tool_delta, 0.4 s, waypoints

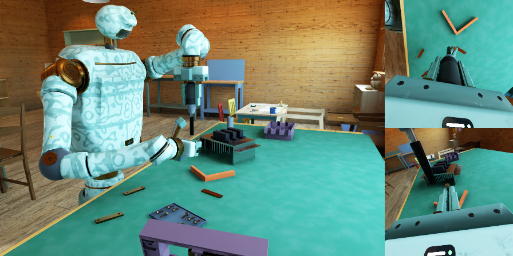R 12 287 950, 56 17 81, 82 0 -57, 4. L -5 139 969, 0 100 0, 91 0 -40, 37. Base. Camera 445, 0 23 97, 100 1 0

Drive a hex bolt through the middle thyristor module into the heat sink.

R500500500500500500497 L499520506500499489490 B500500500
